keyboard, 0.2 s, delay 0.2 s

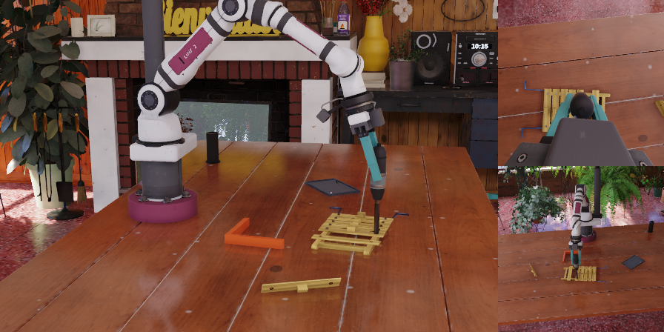R 274 364 1471, 28 95 -13, -40 0 -92, 33. Camera 514, 0 23 97, 100 1 0

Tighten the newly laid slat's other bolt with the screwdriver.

> r3 w3 k1 x33
